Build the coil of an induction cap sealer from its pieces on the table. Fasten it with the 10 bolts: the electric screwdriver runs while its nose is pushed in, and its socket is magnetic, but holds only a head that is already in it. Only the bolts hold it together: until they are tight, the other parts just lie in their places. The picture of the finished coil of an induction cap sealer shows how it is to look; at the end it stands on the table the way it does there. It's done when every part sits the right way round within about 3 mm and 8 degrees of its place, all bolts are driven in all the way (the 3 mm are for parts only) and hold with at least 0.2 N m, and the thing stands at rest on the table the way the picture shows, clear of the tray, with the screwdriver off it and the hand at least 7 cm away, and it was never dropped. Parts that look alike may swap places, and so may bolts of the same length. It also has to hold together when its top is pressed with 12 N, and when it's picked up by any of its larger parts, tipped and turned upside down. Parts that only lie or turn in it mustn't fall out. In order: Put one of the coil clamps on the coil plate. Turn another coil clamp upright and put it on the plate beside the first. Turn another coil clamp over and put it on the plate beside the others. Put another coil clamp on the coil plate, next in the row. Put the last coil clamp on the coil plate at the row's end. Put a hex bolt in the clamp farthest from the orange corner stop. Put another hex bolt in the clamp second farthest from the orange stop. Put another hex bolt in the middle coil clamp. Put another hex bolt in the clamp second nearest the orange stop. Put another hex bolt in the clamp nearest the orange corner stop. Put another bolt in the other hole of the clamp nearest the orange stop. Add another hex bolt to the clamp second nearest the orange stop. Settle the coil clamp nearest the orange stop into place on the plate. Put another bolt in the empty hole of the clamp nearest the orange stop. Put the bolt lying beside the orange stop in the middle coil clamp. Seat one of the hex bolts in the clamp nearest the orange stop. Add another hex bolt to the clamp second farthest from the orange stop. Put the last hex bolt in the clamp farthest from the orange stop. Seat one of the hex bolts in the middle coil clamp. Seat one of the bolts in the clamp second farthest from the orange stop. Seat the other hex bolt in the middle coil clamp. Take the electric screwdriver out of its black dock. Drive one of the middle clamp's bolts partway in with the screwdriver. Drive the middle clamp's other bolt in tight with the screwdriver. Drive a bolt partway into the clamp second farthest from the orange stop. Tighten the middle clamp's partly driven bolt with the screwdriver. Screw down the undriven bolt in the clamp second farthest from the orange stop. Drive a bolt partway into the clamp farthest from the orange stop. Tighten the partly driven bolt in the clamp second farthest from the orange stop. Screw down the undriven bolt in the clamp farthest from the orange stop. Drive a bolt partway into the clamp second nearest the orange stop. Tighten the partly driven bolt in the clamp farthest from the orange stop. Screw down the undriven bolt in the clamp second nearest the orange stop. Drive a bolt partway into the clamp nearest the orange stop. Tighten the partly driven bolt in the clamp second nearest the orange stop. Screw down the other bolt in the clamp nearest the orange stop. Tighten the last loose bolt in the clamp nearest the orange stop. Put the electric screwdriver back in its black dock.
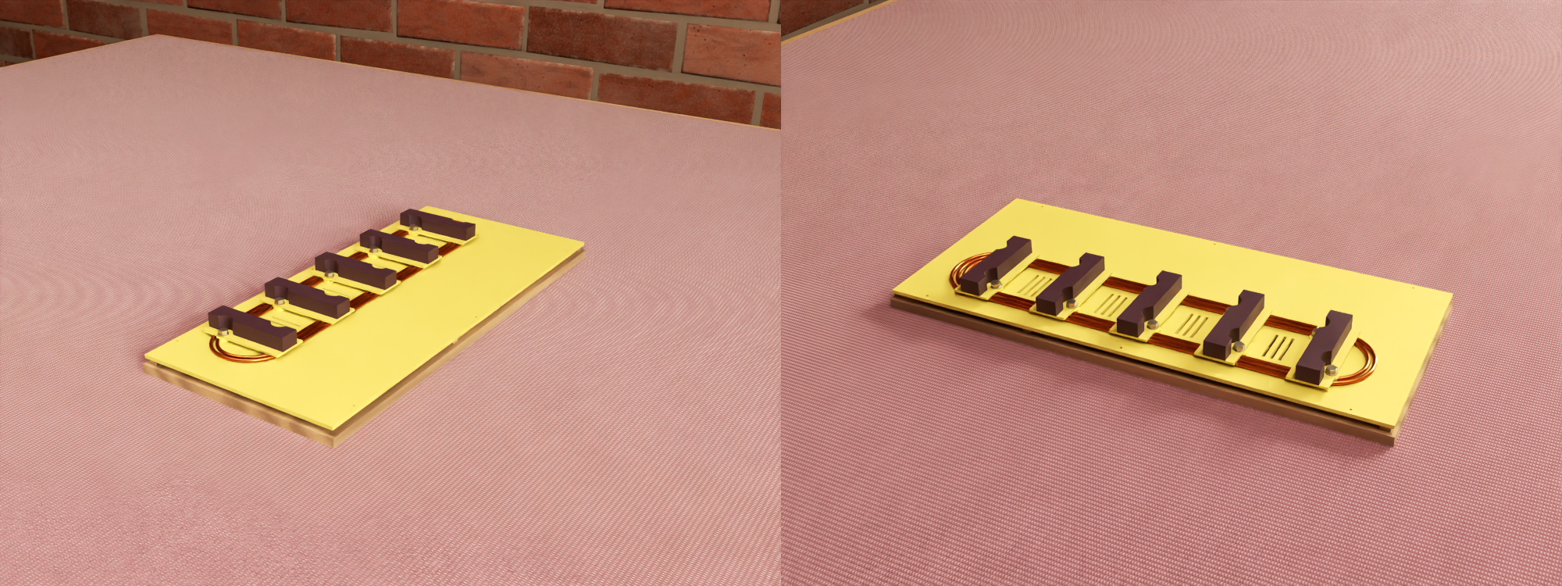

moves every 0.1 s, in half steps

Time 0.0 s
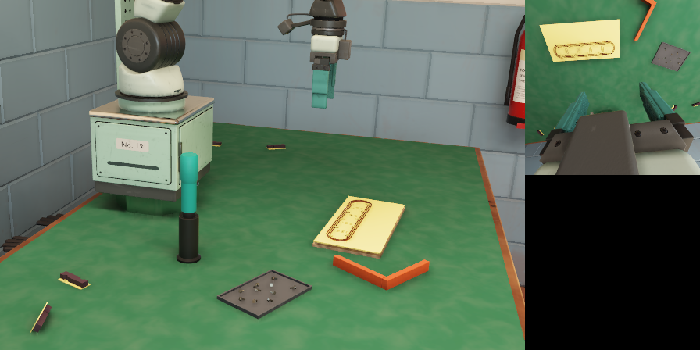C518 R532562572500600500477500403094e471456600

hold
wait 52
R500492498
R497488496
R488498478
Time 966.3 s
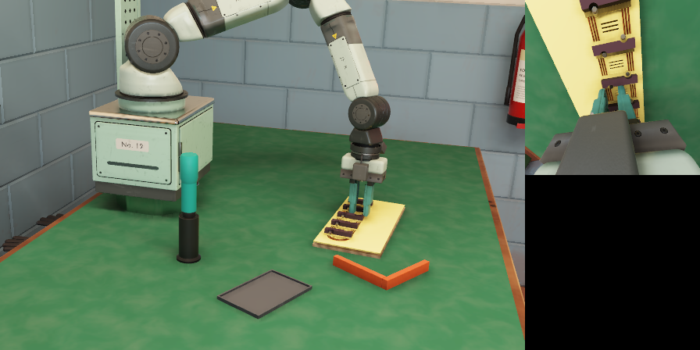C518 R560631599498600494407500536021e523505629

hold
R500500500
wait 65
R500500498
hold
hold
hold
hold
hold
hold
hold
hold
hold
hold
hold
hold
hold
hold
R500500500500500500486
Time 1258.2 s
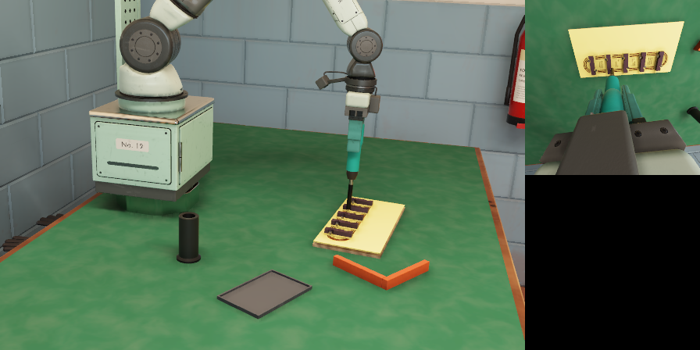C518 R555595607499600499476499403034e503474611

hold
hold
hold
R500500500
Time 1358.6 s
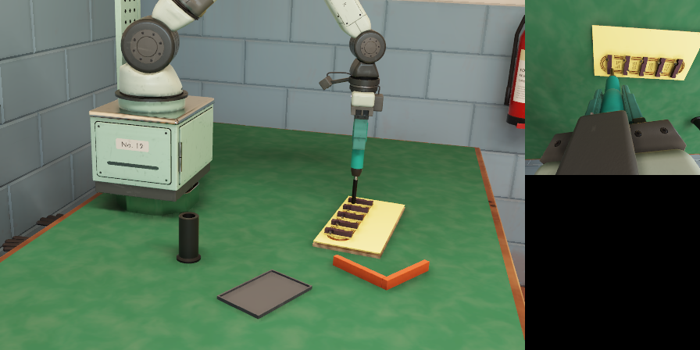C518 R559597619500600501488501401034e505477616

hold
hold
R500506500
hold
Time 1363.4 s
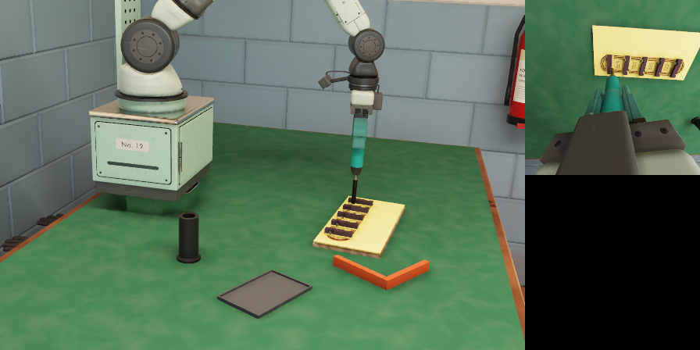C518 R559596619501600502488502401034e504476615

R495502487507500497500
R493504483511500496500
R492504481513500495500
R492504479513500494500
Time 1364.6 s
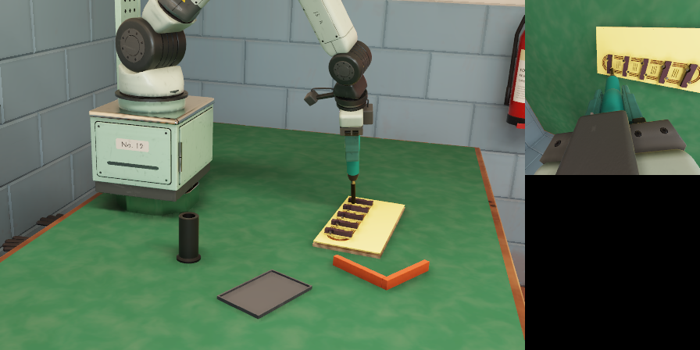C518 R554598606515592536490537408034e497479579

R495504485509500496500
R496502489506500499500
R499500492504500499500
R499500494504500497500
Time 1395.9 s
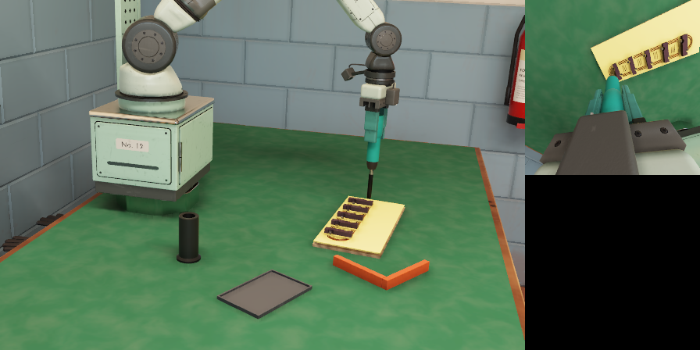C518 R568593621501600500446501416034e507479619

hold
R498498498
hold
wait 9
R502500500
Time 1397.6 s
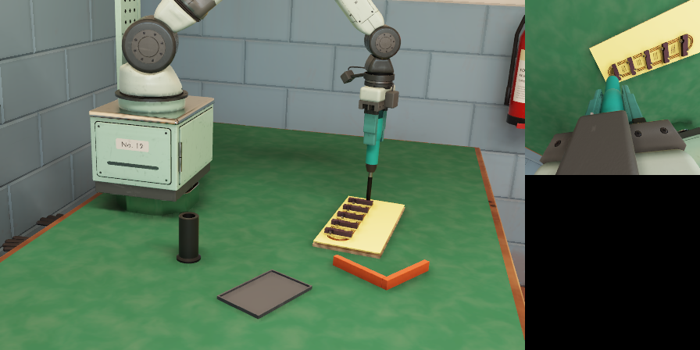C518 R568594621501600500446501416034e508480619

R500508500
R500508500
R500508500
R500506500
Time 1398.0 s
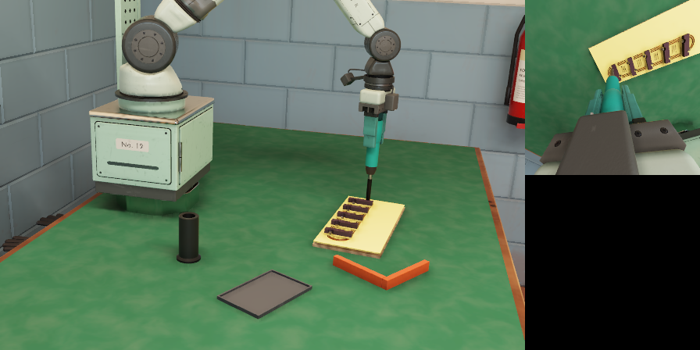C518 R568596621500600500446500416034e508481619

R500506500
R500506500
hold
R500506500
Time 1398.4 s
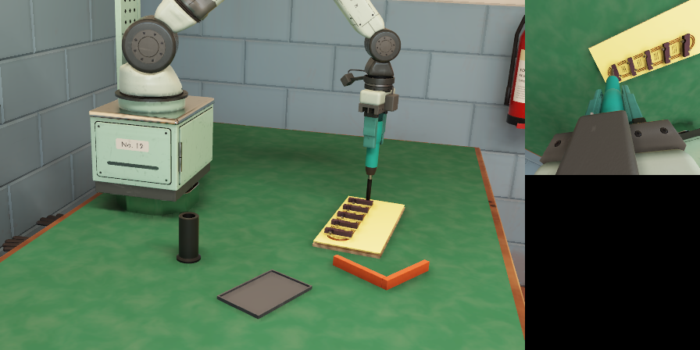C518 R568596621500600500446500416034e509481619

R500508500
hold
hold
hold
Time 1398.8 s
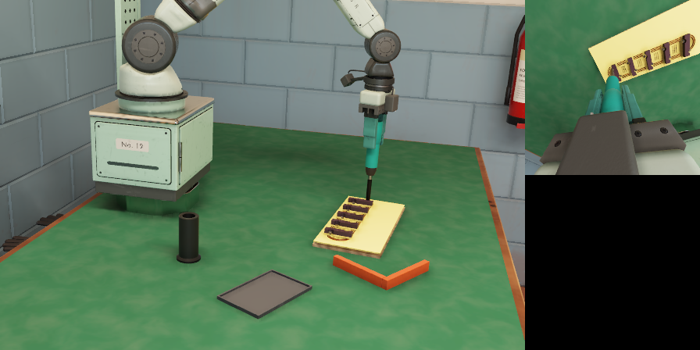C518 R568596621500600500446500416034e509481619

hold
R500506500
R500508500
hold
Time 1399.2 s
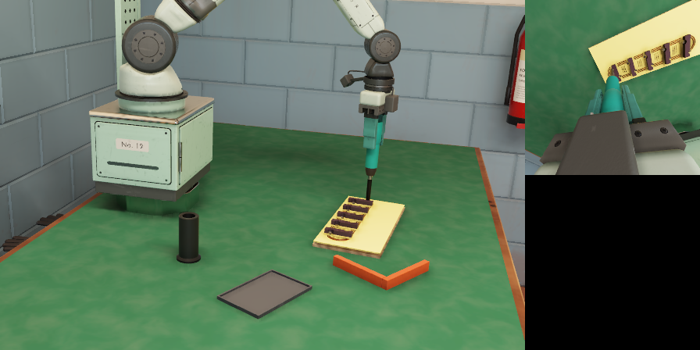C518 R568596621500600500447500415034e509481619

hold
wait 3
R500508500
hold
R500504500
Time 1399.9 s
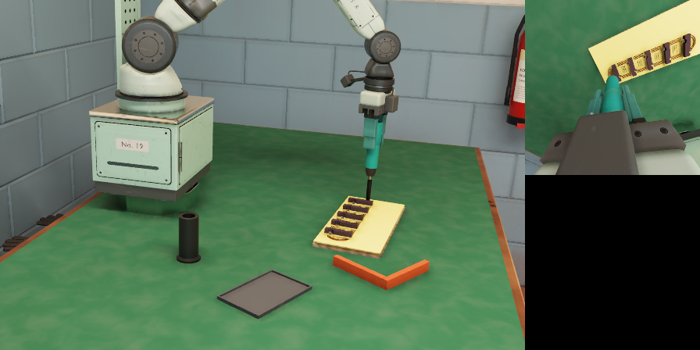C518 R568597621500600500446500416034e509481619

R500498500
R500498500
R500500500
hold
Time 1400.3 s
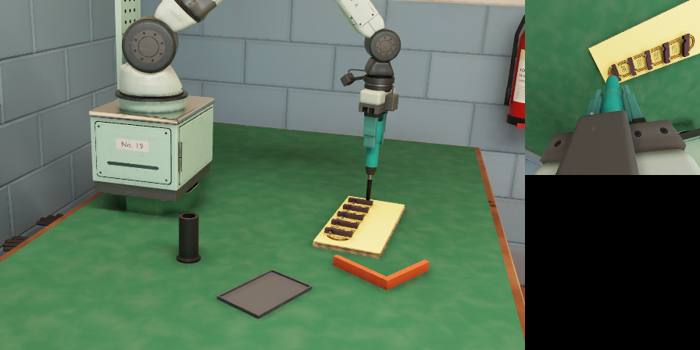C518 R568596621500600500446500416034e508481619

hold
hold
Re500502512
hold
hold
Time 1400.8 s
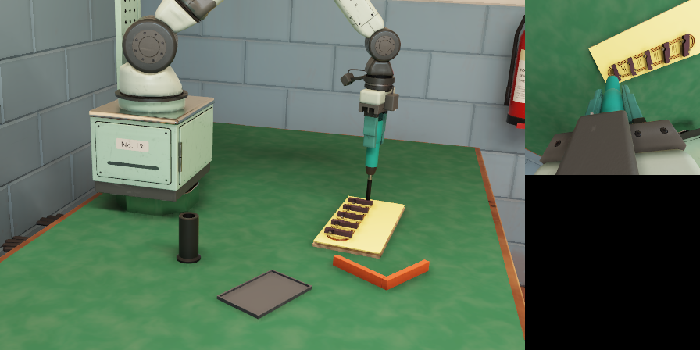C518 R568596621500600500446500416034e508481620

hold
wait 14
R501502504498500500500
R501502508496500501500
R502504510494500501500
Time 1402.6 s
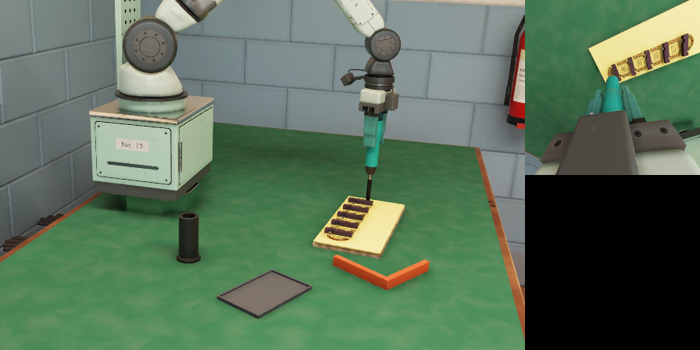C518 R568596621500600498446498416034e509481622

R504504511492500501500
R505504515491500504500
R505504517489500504500
R506506521487500505500
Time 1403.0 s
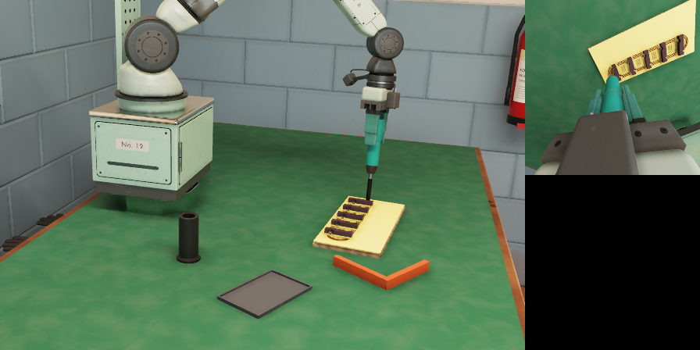C518 R569596624497599490446490416034e510483629

R506506523485500505500
R506506523485500505500
R506508521487500506500
R508508523487500506500
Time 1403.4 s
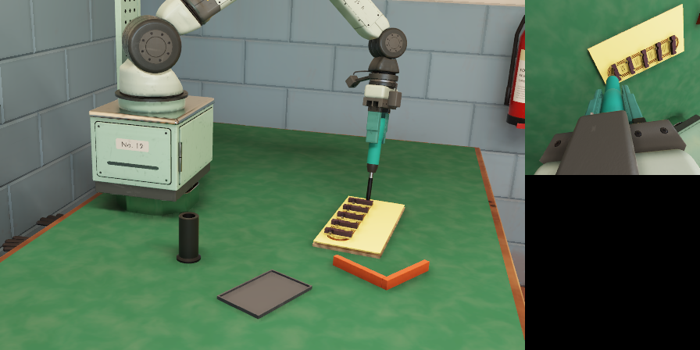C518 R571596629493597477447477419034e511489638

R508508523487500506500
R506510523487500506500
R506508523487500505500
R506508521489500504500
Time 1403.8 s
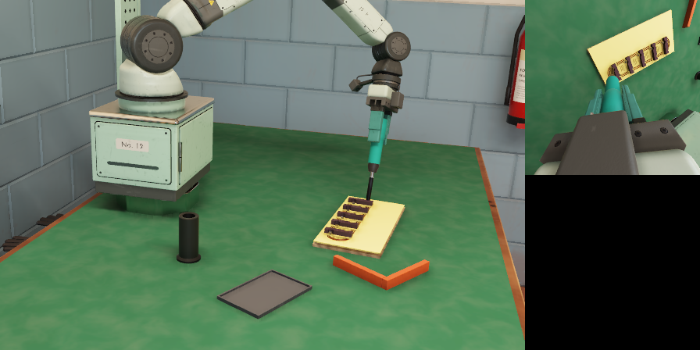C518 R572598633488593465448464423034e513497646

R508506519491500504500
R505504515493500503500
R504502511496500503500
R503500504496500503500
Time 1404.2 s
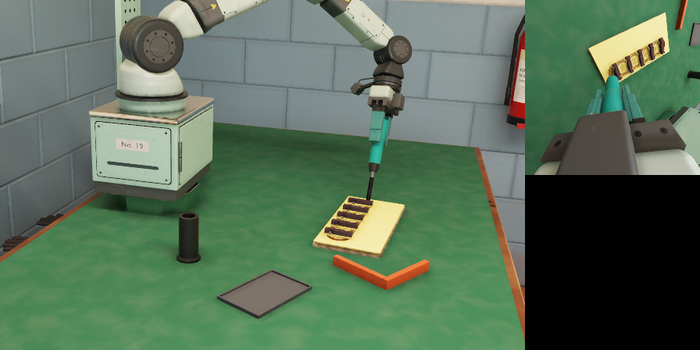C518 R574599637485590459449457425034e514502650

hold
R500496502498500500500
R500490502
R502480502
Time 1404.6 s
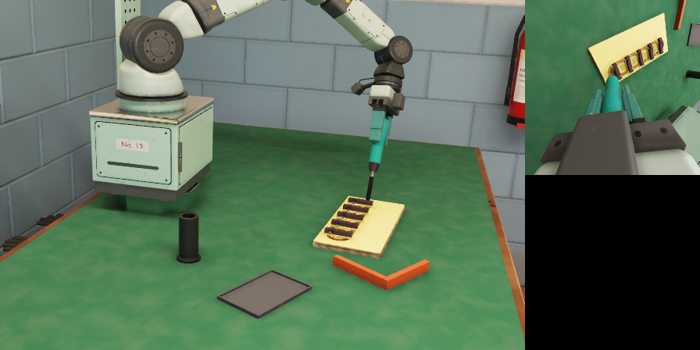C518 R574598637485589457450456426034e515503650

R499472492502496500500
R489468463510490500500
R482468436518484501500
R477472419523480502500
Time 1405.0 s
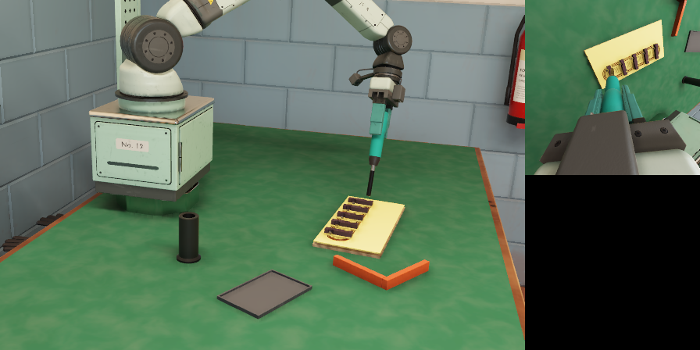C518 R572592630488592463455462419034e512493644

R472482414525476502500
R469488408524474500500
R469490412524474500500
R471490410524474498500
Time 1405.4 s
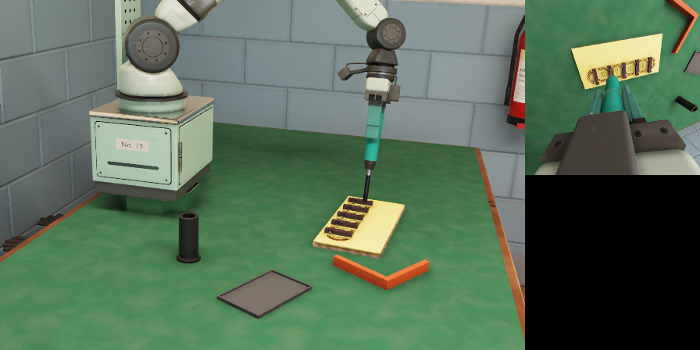C518 R566590613493597477470476408034e507480625

R473492407524474498500
R474496415522472496500
R472500416520472496500
R477508429513478495500
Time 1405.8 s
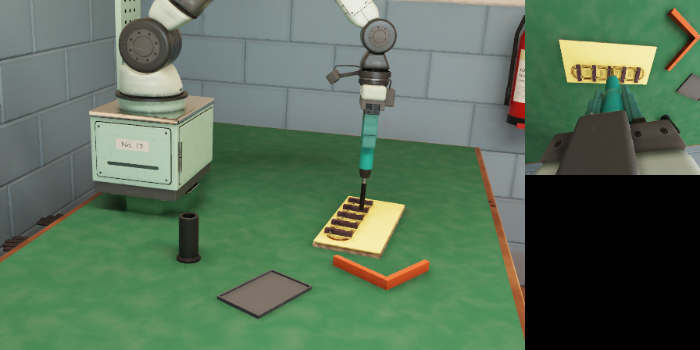C518 R559589591499600496492495400034e502474604

R483512442509484496500
R490512467
R497510486
R500504498
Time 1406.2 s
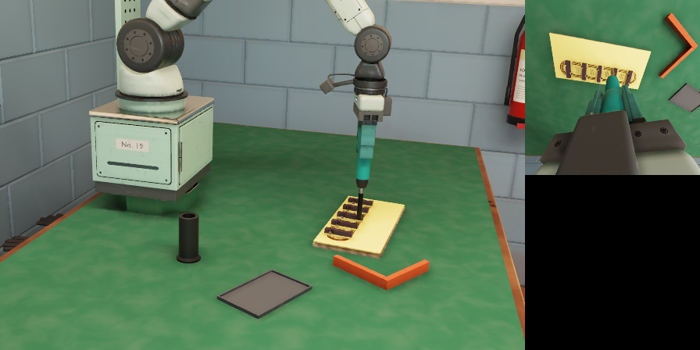C518 R557592583501600500499500400034e501475596

R500500498500500500500
R500498500
hold
hold
hold
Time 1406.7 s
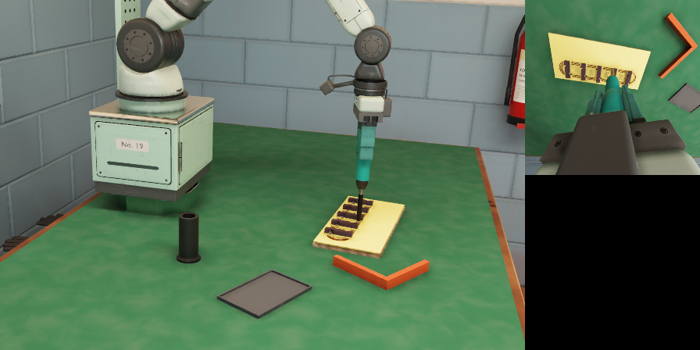C518 R557592583501600500499500400034e501475596

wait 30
R498498502
R493498505
R489498508
R489498506
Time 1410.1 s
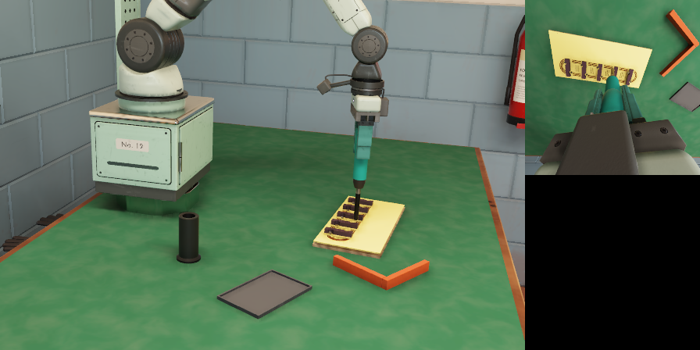C518 R555592584501600500499500400034e500474597

R493500503
R496504503
R498506502
R498506500
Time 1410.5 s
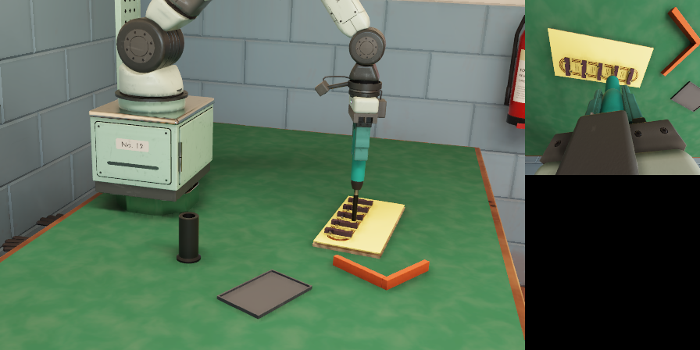C518 R554593585501600500499500400034e500474597

hold
R500500500
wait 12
R500500500
hold
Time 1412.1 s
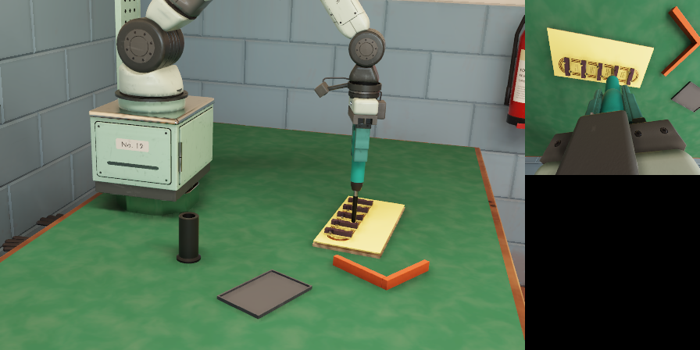C518 R554594585501600500499500400034e500475597

R500500500
hold
hold
hold
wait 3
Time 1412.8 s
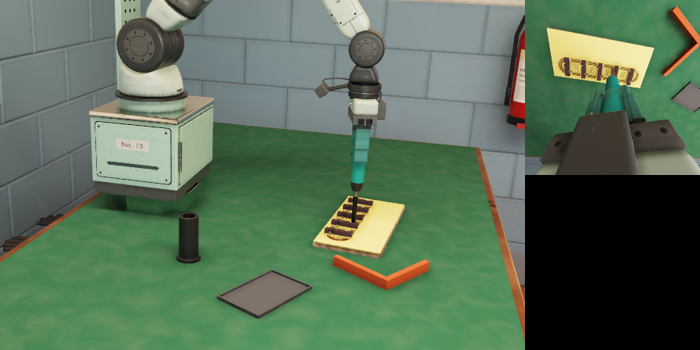C518 R554594585501600500499500400034e500475597

R500500500
hold
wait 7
R502500502
hold
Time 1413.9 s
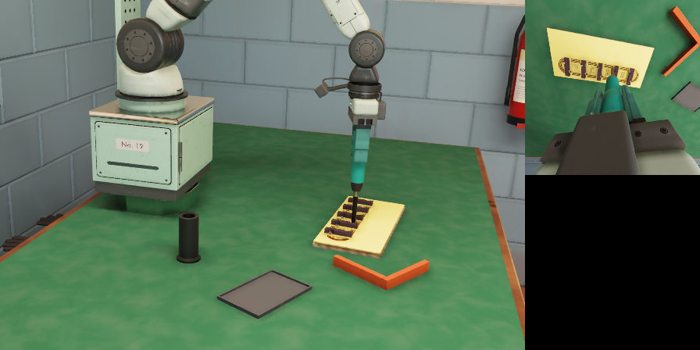C518 R554594585501600500499500400034e501475597

hold
hold
hold
hold
hold
hold
R500500502
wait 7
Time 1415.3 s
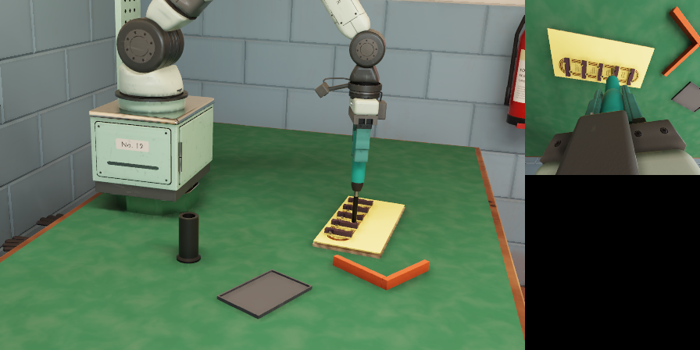C518 R555594585501600500499500400034e501475597

R502498500
hold
hold
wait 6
R500496500
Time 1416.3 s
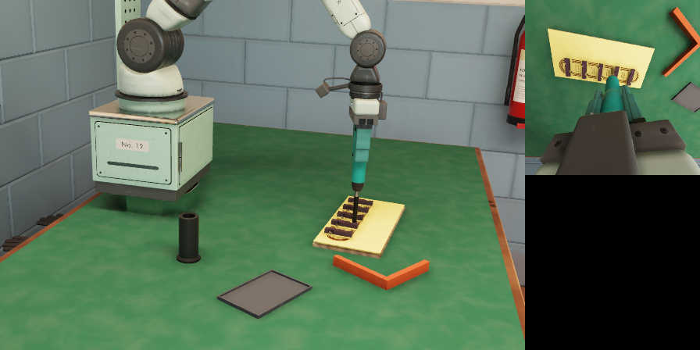C518 R555594585501600500499500400034e501475597

R500494500
R500494500
R500494500
hold
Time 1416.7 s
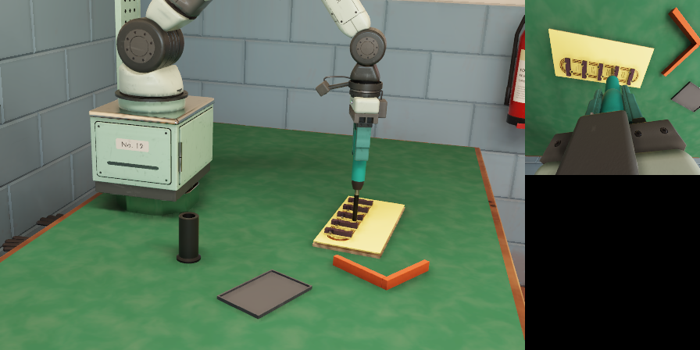C518 R555593585501600500499500400034e500475597

R500494500
hold
R500496500
R500496500
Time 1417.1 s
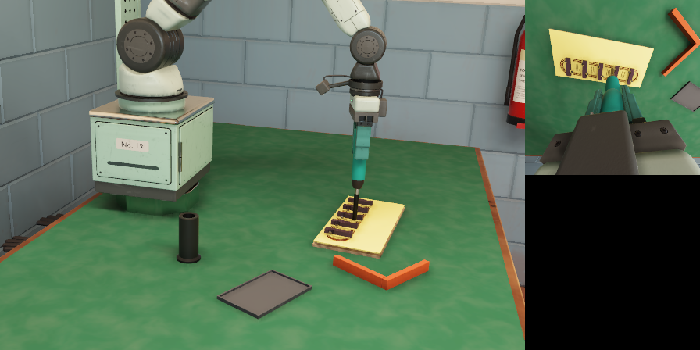C518 R555593585501600500499500400034e500474597

hold
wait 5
R502498500
R507498497
R509498492
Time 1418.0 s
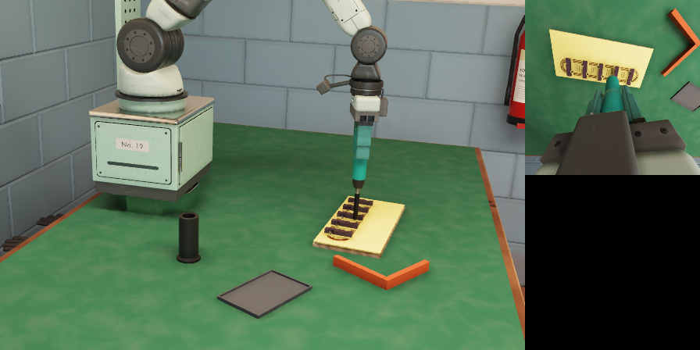C518 R555592585501600500499500400034e500474597

R508498490
R507498493
hold
R502498500
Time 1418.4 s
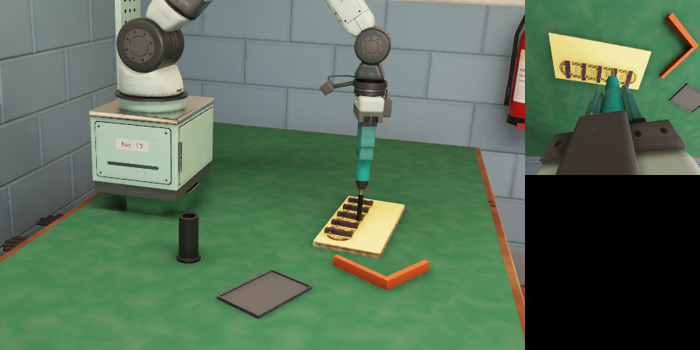C518 R557592583501600500499500400034e501475596

hold
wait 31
R498498500
R493498503
R489498506
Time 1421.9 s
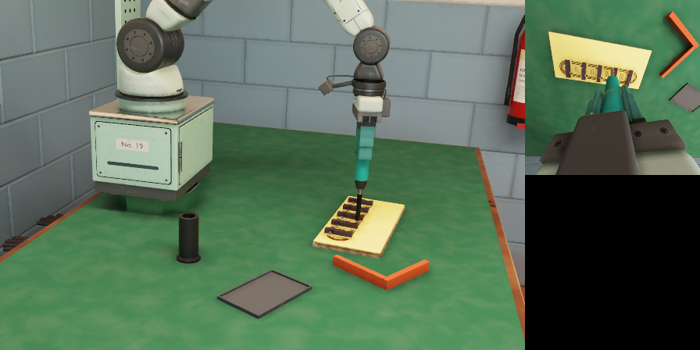C518 R556592584501600500499500400034e501475596

R487498506
R489498504
R494502501
R498504500
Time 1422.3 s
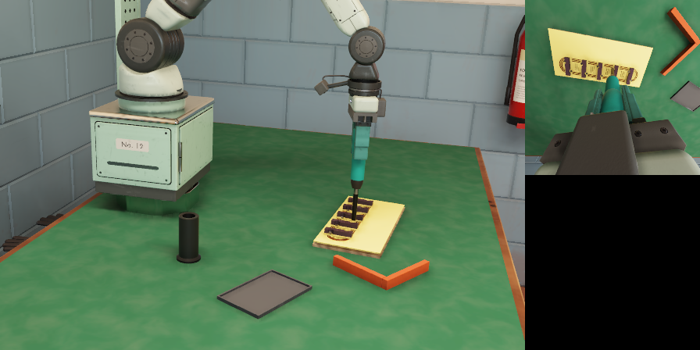C518 R554593585501600500499500400034e500474597

R500504500
R500504500
hold
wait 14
R500500500
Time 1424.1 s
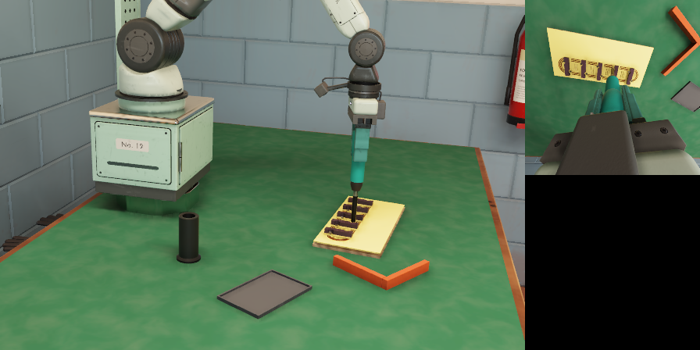C518 R554594585501600500499500400034e500474597

hold
hold
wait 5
R500500500
hold
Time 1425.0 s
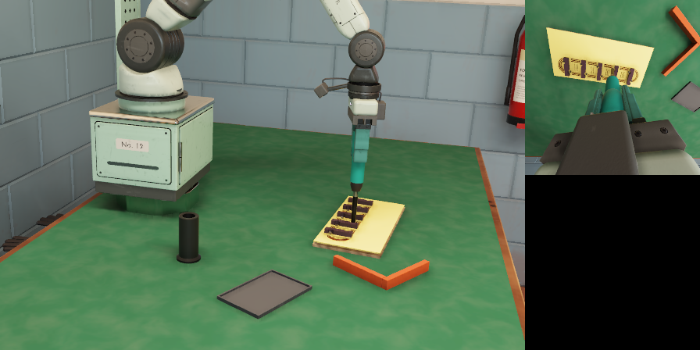C518 R554594585501600500499500400034e500475597

hold
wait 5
R500500502
hold
hold
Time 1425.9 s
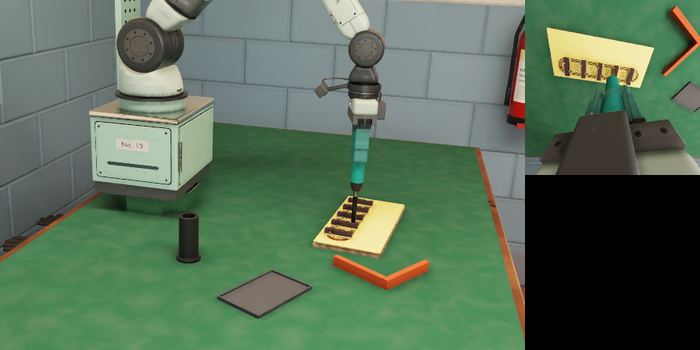C518 R554594585501600500499500400034e500475597

hold
hold
hold
hold
hold
R502500502
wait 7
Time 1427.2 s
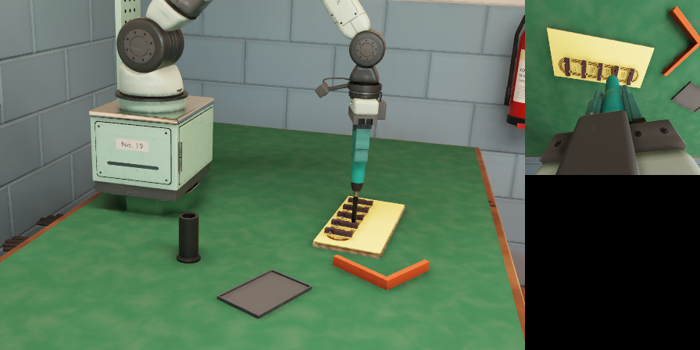C518 R554594585501600500499500400034e501475597

R500498502
hold
R500500502
hold
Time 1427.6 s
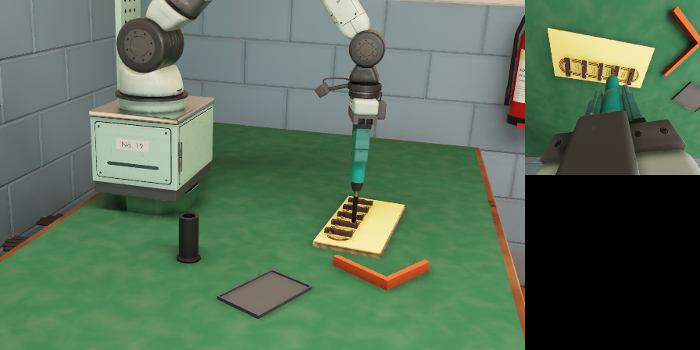C518 R555594585501600500499500400034e501475597

hold
hold
R500498500
hold
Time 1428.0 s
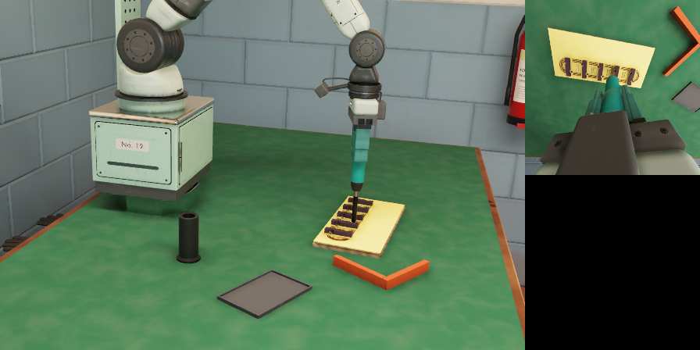C518 R554594585501600500499500400034e501475597

hold
R500496500
R500494500
R500494500
